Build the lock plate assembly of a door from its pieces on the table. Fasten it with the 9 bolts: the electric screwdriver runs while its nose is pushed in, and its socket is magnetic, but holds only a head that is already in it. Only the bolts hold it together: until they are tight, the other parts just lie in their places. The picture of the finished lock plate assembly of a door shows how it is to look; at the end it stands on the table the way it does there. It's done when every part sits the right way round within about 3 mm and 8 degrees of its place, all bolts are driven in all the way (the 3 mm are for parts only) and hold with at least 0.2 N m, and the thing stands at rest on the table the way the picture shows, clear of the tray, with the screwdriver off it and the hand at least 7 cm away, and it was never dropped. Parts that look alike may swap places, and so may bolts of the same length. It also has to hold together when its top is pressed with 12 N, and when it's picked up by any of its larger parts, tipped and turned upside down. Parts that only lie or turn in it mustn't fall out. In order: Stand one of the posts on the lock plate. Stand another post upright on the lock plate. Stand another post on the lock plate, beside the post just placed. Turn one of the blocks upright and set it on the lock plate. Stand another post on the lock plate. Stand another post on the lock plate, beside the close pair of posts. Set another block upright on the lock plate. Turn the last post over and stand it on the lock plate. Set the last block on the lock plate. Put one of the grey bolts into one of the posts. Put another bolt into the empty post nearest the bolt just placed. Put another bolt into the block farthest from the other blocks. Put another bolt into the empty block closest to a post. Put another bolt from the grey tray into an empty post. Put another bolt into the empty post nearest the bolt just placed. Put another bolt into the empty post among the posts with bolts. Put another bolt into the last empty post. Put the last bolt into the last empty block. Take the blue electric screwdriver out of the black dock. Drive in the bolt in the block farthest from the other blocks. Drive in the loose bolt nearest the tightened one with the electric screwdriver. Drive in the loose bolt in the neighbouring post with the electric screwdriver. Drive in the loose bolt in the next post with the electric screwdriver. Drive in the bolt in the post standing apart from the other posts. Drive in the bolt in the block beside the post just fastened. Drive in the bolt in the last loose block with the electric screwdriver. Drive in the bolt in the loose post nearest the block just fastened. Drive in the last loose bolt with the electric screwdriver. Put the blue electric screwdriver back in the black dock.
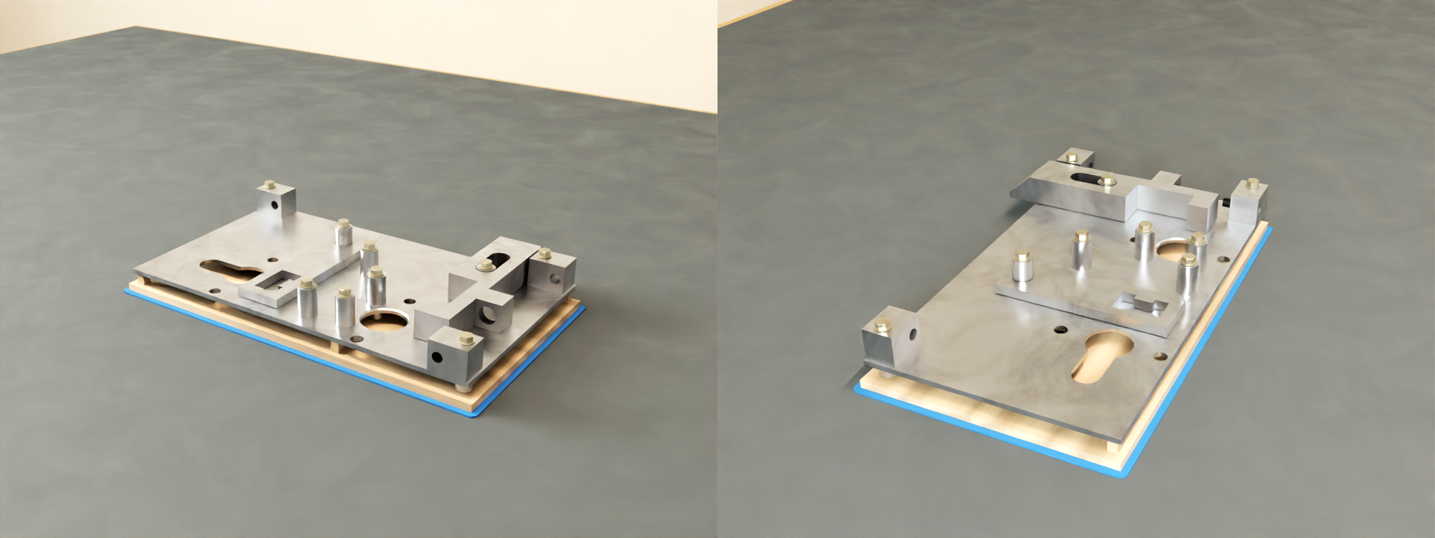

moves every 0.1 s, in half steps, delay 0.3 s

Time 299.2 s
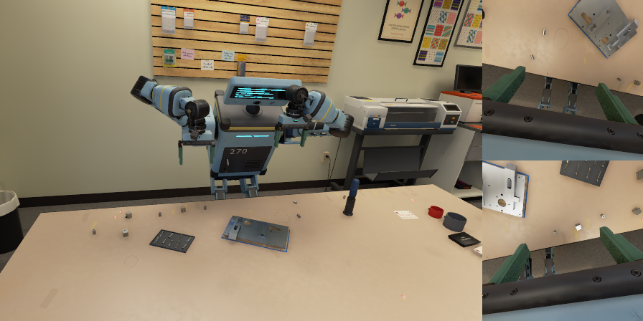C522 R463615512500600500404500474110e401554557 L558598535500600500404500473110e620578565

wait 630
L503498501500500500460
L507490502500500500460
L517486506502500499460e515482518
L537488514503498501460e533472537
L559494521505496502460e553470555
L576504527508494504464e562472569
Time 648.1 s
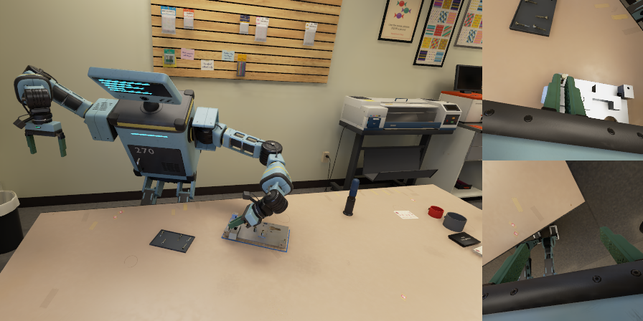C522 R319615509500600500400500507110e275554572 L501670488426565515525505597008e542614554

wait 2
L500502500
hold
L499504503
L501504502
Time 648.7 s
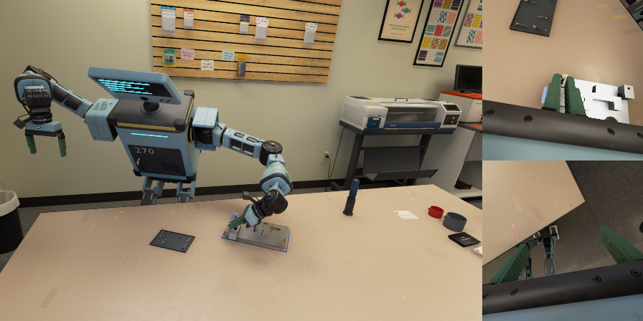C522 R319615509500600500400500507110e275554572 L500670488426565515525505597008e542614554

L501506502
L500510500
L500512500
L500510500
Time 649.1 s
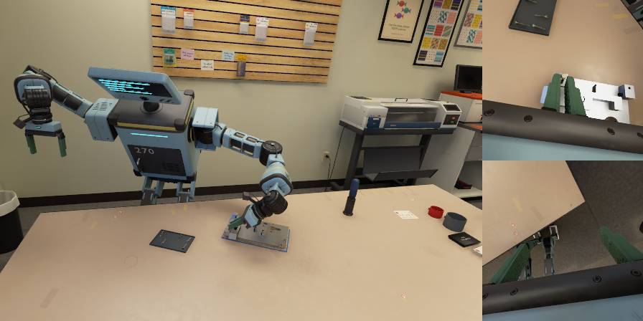C522 R319615509500600500400500507110e275554572 L501671488426565515525505597008e542614554

L500508500
L502508499
L502506499
L499504498
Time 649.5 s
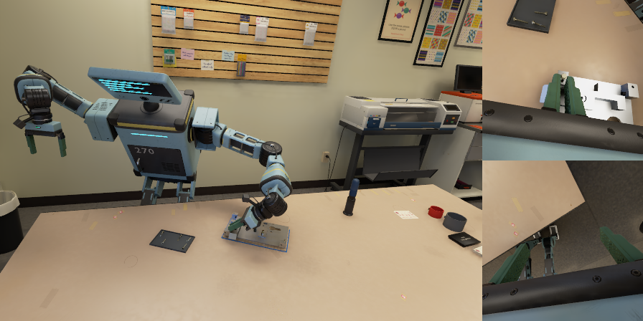C522 R319615509500600500400500507110e275554572 L500673488426565515525505597008e541615554

hold
hold
L500500500
hold
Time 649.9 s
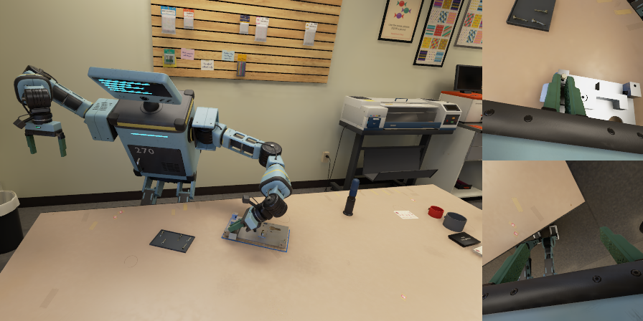C522 R319615509500600500400500507110e275554572 L501674488426565515525505597008e541616554

hold
hold
hold
hold
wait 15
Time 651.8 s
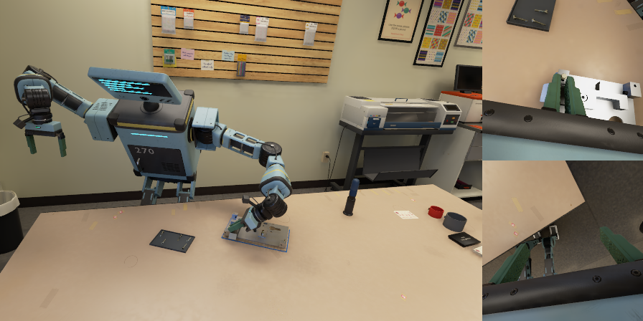C522 R319615509500600500400500507110e275554572 L501674488426565515525505597008e541616554

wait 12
L500500500500500500504
hold
hold
hold
L500498500
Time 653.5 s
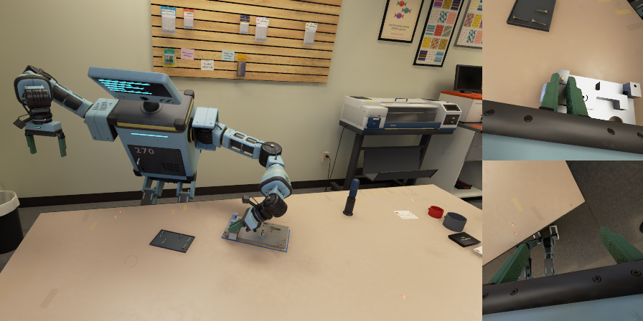C522 R319615509500600500400500507110e275554572 L501674488426565515525505597012e541616554

L501492502
L501482502
L502472499
L502470499
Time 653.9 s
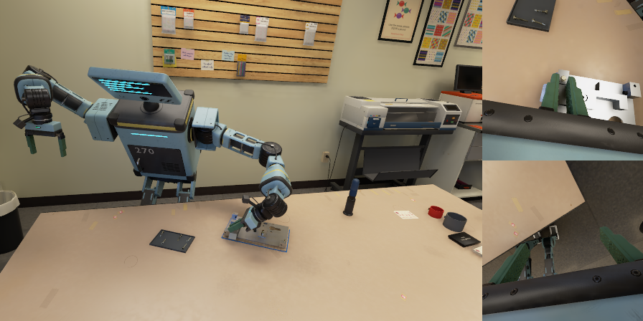C522 R319615509500600500400500507110e275554572 L501673488426565515525505597012e541616554

L499476498
L497486499
L499494498
L500498500
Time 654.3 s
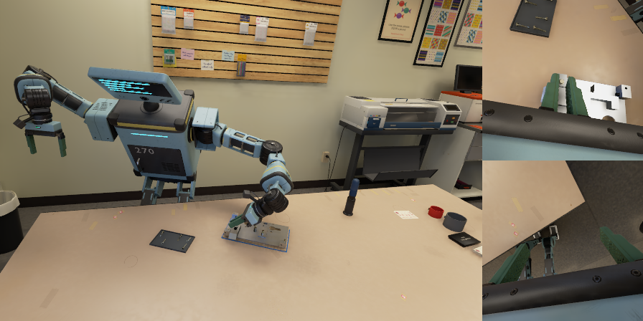C522 R319615509500600500400500507110e275554572 L501668488426566515525505597012e542614555

hold
hold
B500501501
B499505505
B497512513
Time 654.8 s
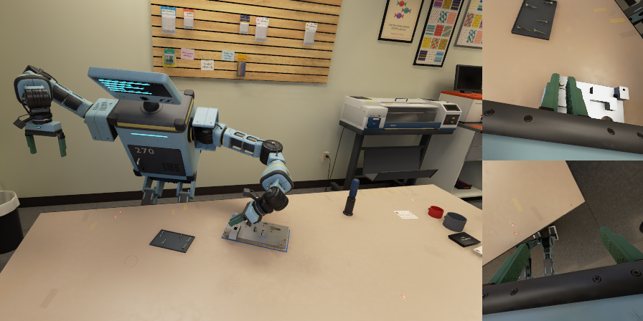C522 R319615509500600500400500507110e275554572 L501667488426565515525505597012e542613555

B495520521
B493527528
B492530532
B492531533
